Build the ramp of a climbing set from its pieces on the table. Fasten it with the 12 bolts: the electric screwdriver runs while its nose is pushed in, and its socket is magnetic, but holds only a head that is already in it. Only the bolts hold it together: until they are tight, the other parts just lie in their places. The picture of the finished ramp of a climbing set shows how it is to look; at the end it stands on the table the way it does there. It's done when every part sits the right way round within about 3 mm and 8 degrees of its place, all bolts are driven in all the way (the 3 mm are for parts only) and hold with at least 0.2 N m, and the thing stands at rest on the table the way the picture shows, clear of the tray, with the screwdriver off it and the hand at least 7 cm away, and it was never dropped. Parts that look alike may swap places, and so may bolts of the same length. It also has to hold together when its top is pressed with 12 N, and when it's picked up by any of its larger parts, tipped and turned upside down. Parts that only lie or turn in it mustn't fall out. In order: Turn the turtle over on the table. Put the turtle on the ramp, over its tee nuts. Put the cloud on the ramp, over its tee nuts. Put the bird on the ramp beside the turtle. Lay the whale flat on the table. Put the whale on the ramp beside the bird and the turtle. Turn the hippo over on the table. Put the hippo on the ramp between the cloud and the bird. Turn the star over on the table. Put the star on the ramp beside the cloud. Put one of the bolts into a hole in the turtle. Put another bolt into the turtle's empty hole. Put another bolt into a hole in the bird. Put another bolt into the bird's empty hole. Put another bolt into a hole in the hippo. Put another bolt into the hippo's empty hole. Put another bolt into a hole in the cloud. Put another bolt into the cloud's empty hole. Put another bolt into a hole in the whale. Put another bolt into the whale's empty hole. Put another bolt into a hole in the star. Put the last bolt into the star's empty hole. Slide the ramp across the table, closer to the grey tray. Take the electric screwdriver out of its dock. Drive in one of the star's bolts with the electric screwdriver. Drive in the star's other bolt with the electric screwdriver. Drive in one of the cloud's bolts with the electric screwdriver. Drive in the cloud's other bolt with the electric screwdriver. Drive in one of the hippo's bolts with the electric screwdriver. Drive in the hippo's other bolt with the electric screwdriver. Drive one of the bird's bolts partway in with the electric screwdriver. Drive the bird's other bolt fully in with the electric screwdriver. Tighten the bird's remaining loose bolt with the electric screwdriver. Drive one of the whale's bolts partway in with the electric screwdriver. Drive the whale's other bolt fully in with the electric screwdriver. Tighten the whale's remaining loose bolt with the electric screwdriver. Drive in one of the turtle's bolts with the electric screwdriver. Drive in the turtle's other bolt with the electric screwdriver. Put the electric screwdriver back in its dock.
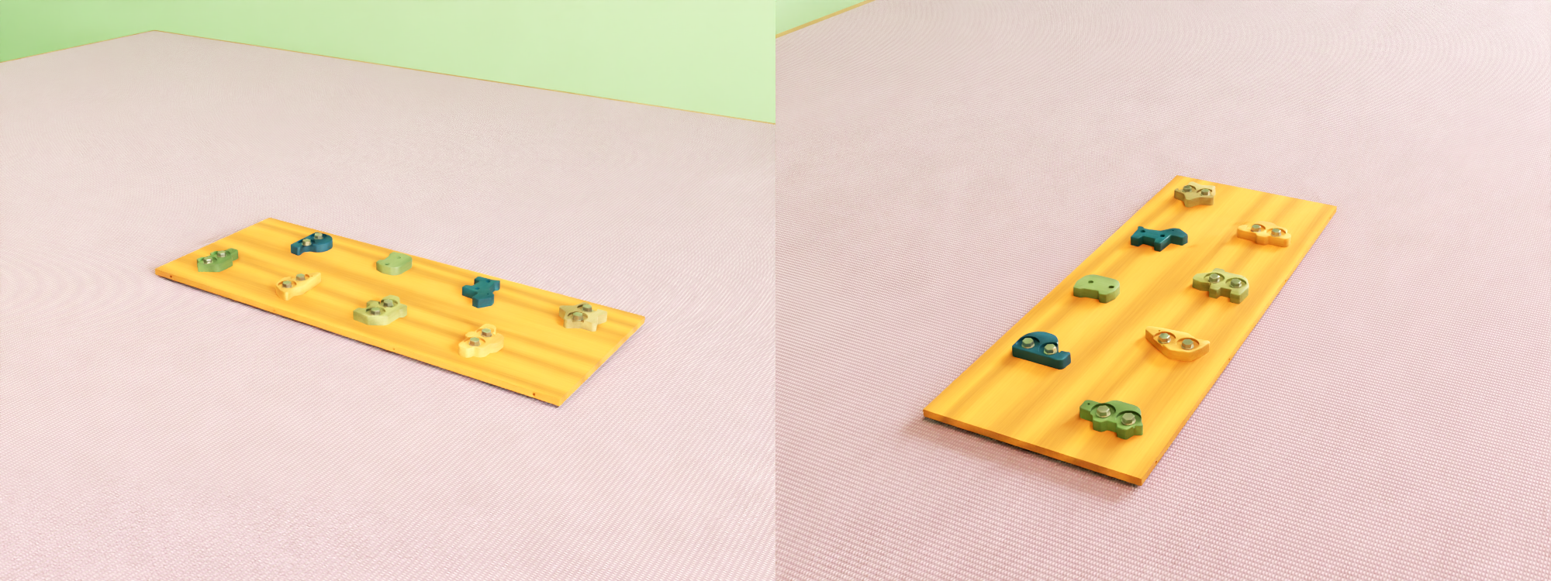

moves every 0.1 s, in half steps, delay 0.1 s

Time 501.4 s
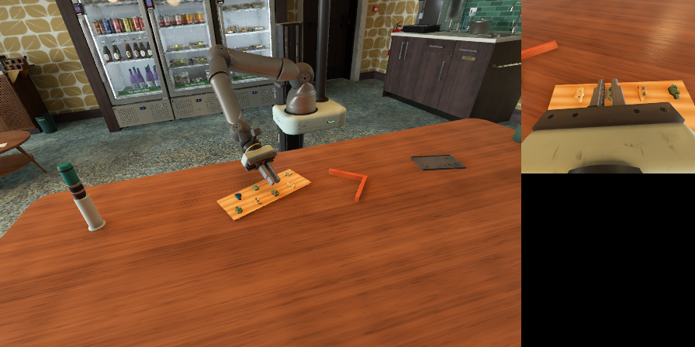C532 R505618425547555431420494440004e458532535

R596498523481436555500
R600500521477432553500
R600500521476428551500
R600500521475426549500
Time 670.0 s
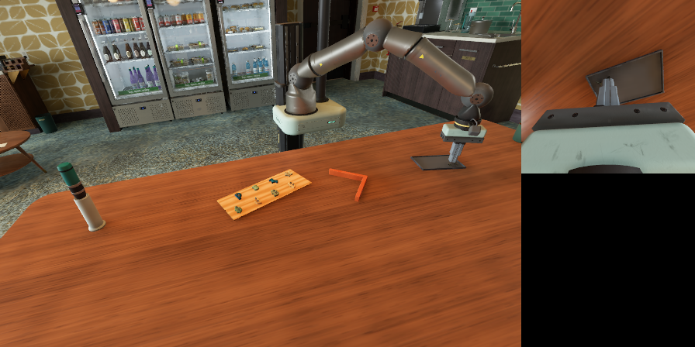C532 R663627451500600502404499529000e599525497

R500510496
R499508498498500501500
R499508503
R499506505
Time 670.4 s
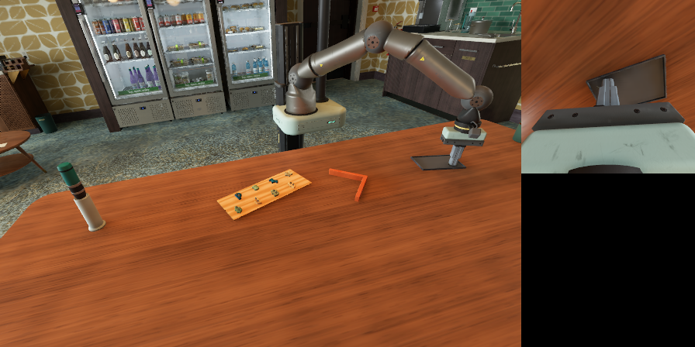C532 R663629450499600501404499529000e599526497

R494504506
R492502507
R490502510
R488502511
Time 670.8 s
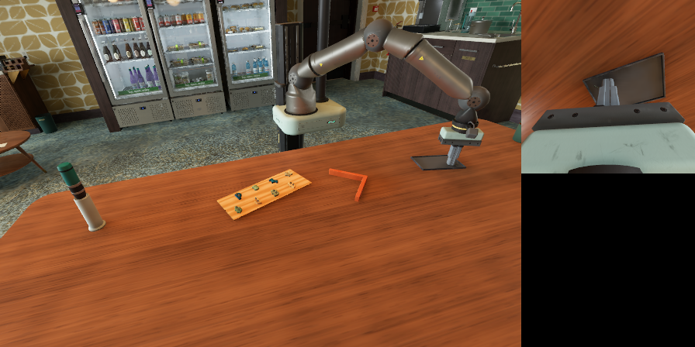C532 R662630452499600500404499529000e599525497

R490502510
R493502508
R497500506
R498498504
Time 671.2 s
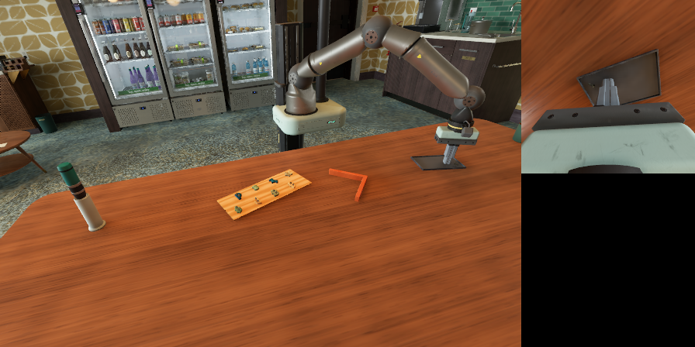C532 R660630454499600500404499529000e598522498

R498496501
hold
hold
hold
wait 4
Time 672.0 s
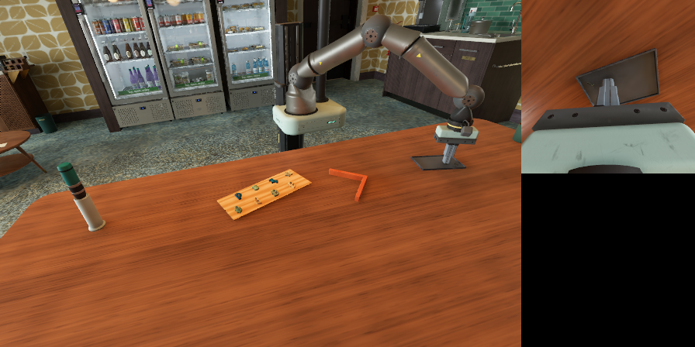C532 R660629454499600500404499529000e598522498

hold
R500498500500500500514
R501490502502500499510
R503482505503500498500
R507482512508500498500
R512484516511498496500
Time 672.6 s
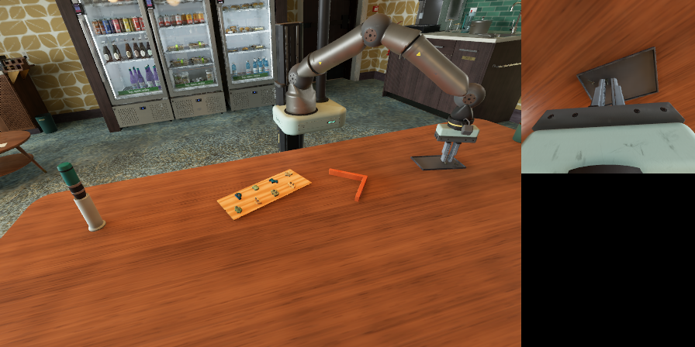C532 R660627455500600502404499529010e597521498

R510490510510498497500
hold
hold
hold
